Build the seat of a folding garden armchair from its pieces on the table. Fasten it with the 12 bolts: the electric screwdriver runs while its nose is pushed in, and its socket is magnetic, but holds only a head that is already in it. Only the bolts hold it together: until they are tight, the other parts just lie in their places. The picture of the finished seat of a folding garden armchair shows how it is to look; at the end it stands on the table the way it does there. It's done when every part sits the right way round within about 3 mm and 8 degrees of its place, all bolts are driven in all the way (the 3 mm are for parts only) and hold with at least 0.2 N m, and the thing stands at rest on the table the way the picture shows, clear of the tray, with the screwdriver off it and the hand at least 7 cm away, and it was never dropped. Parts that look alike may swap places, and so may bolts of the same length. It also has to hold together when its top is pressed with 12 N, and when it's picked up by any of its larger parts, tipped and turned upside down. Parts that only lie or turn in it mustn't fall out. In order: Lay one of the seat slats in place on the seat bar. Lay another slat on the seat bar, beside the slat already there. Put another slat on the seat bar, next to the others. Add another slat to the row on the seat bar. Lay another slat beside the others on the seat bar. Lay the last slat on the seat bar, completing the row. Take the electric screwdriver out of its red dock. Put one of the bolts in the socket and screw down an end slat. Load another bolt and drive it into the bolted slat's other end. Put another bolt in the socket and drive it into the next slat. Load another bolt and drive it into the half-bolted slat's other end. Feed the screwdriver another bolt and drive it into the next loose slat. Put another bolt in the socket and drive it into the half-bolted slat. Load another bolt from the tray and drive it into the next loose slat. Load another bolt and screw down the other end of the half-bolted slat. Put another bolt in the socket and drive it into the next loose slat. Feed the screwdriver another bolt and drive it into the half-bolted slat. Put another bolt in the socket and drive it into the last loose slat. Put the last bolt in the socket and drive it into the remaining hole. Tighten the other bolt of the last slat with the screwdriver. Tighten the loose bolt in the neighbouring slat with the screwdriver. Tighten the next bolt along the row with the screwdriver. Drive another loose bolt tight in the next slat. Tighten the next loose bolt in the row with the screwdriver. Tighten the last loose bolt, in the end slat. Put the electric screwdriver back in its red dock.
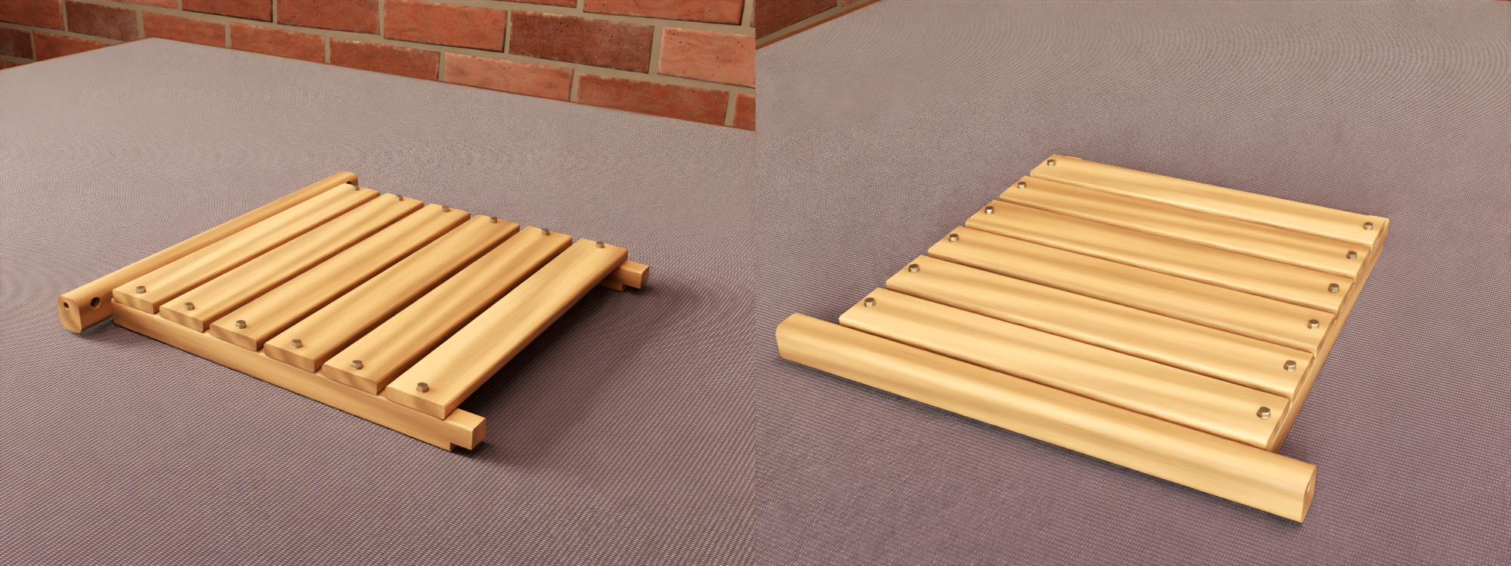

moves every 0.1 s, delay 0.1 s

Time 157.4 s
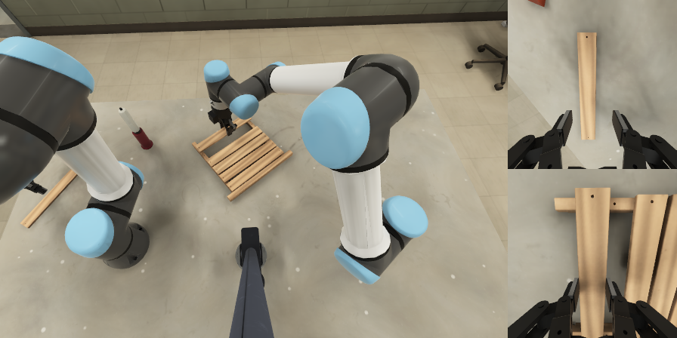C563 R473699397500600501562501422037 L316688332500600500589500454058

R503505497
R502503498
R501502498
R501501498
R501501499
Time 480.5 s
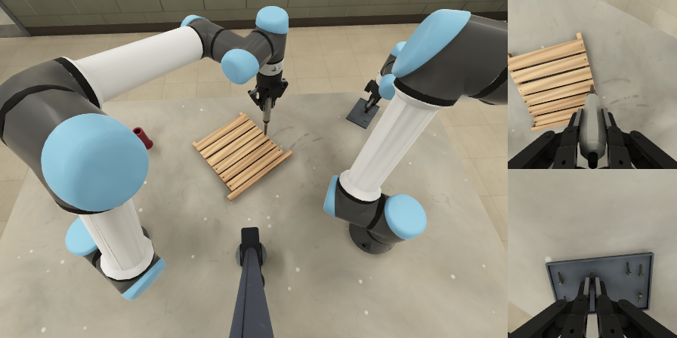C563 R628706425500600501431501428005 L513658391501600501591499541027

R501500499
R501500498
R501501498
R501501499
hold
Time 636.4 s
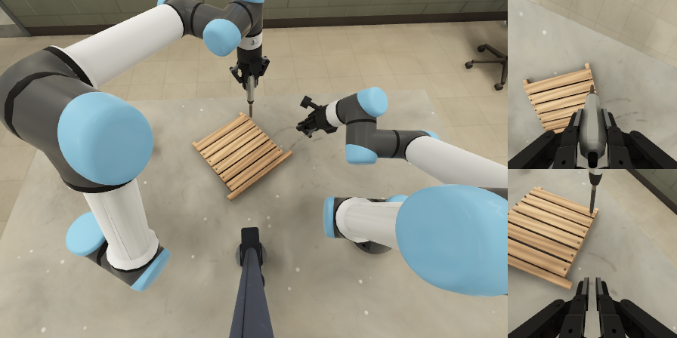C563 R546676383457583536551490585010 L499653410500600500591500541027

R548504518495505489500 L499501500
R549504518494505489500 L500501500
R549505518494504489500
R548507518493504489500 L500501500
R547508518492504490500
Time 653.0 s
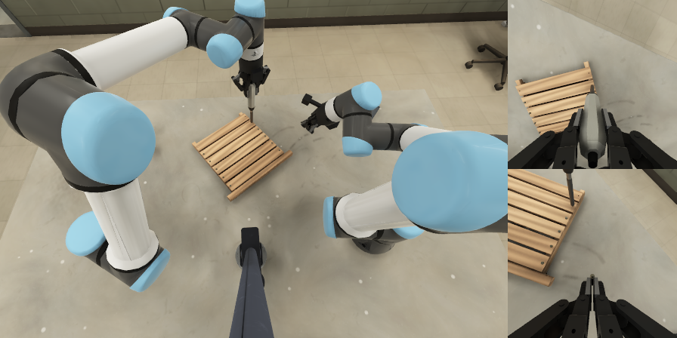C563 R547683389461585535552489584002 L499660409500600500591500541027

R449506486504493512500 L497501499
R449507486503493512500 L498501497
R450508486502493512500 L500501497
R450510486501493512500 L503501498
R450512487500493512500 L503501501
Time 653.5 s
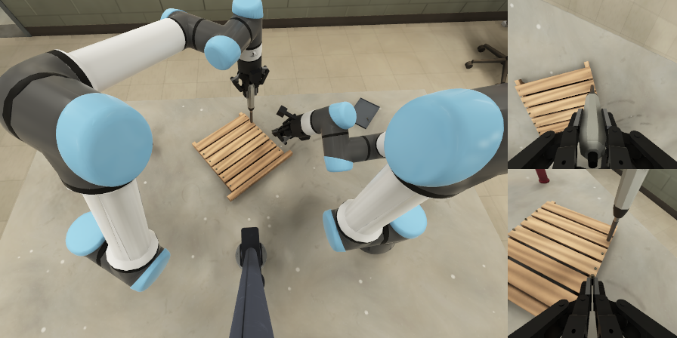C563 R522686383443575534545493589002 L499660408501600501591499541027

R453515488500493510500 L502501503
R457517489500494509500 L500501504
R468518493500496507500 L498501502
R479519496 L496501500
R489516498500499502500 L497501497
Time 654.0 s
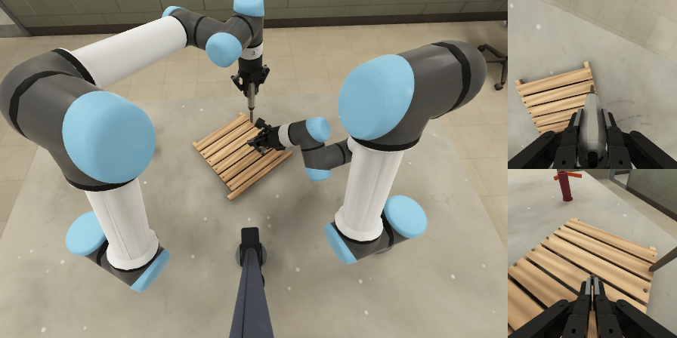C563 R498695377429565527536500593002 L499660409501600499591499541027

R496512500 L499501496
R500508501 L502501498
R501506500 L503501500
R500504500 L501502501
R500503500 L500503501
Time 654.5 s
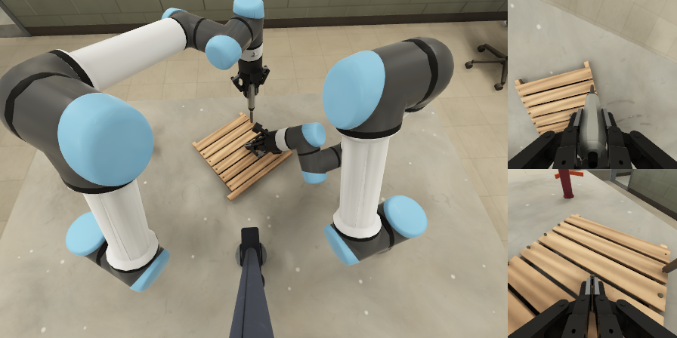C563 R496699377428564527535500594002 L499660408501600501591499541027

R500504500 L500503501
L500504500
L500504500
L500504500
hold
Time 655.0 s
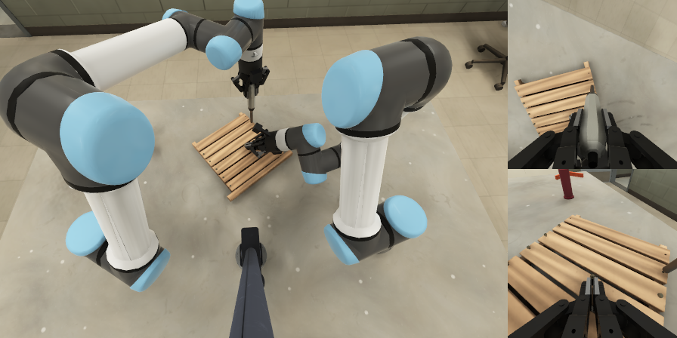C563 R496699377428563527535500594002 L499661408501600500591499541027

hold
hold
L500504500
hold
hold
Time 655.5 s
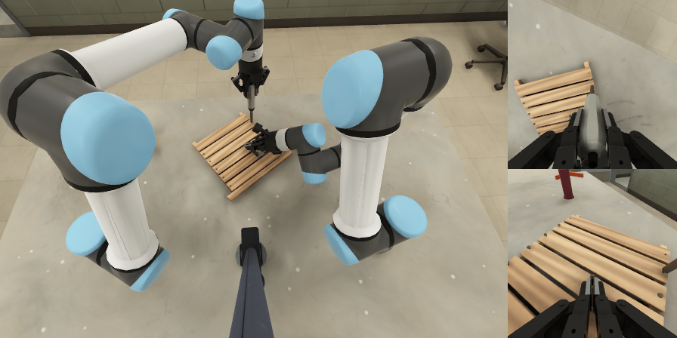C563 R496699377428563527535500594002 L499661408501600500591499541027

hold
hold
hold
hold
hold
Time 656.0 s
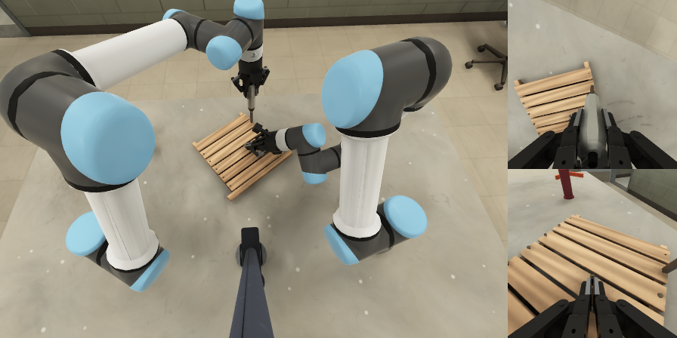C563 R496699377428563527535500594002 L499661408501600500591499541027

hold
hold
hold
hold
hold
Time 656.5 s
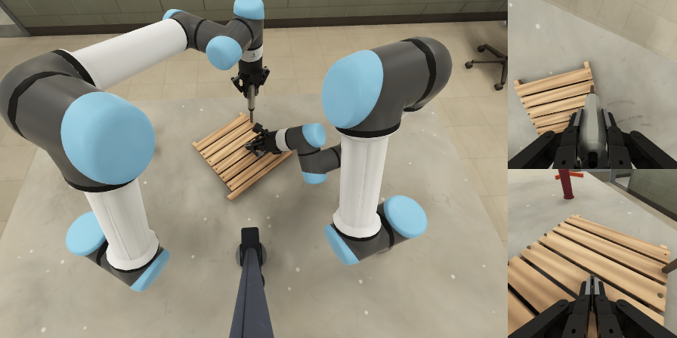C563 R496699377428563527535500594002 L499661408501600500591499541027

L500503500
hold
hold
hold
hold
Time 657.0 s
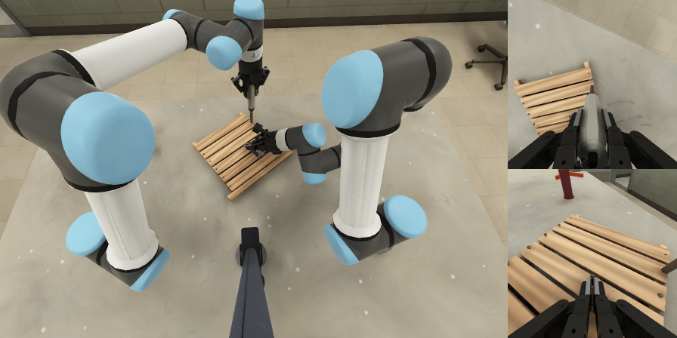C563 R496699377428563527535500594002 L499661408501600500591499541027

hold
hold
hold
hold
hold
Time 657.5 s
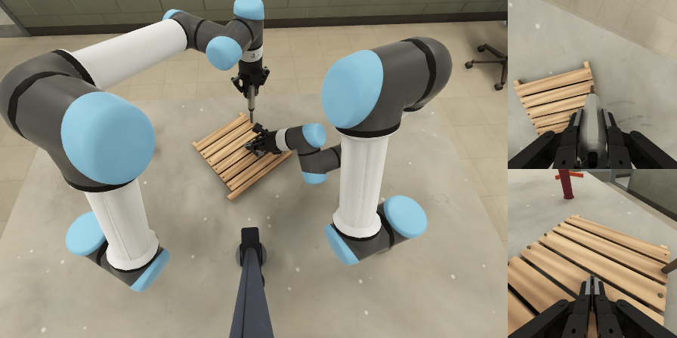C563 R496699377428563527535500594002 L499661408501600500591499541027

hold
hold
L500503500
hold
L500503500
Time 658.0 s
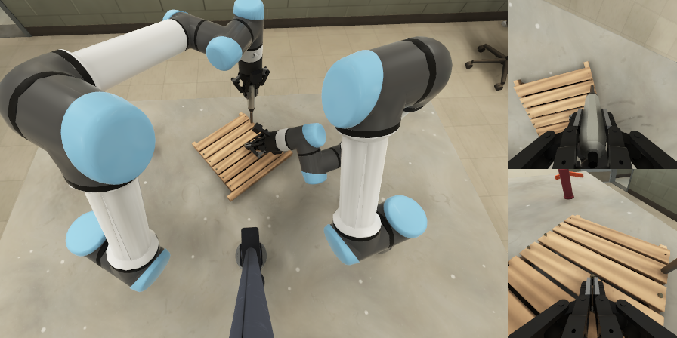C563 R496699377428563527535500594002 L499662408501600500591499541027

hold
L500503500
hold
L500503500
hold
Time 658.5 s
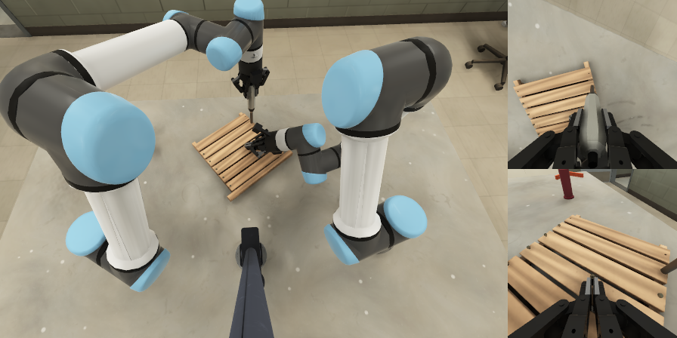C563 R496699377428563527535500594002 L499662408501600500591499541027

L500503500
hold
L500503500
hold
L500503500
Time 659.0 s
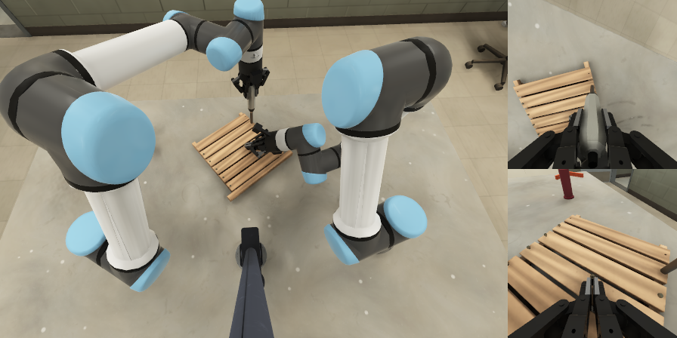C563 R496699377428563527535500594002 L499662408501600500591499541027

hold
L500503500
hold
L500503500
hold
